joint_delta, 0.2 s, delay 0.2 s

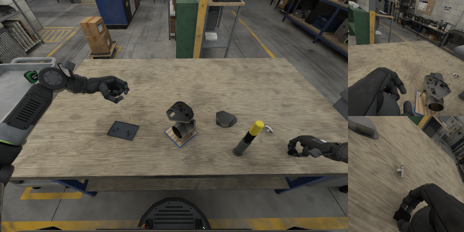R joints -17 53 21 87 66 -51 -18, 362 -569 790, 0 0 -100, 100 -1 0, 17, tips 15 32 124, 24 64 125, 5 63 125, -10 43 56, -22 42 51. L joints 41 51 -28 95 101 -65 18, 483 191 1025, -26 -72 -64, -94 34 0, 6, tips 18 -32 106, 18 -63 107, 6 -43 74, -10 -40 66, -21 -39 60. Torso joints 324. Base. Head 0 50. Camera 77 -1 1410, 63 0 -78, 0 -100 0

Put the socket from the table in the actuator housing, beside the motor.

R487540537568508443554485t501514496i498494499m500491497r500500500l501499500 L500500500500500500500501t500500500i500500500m500500500r500500500l500500500 B500500500
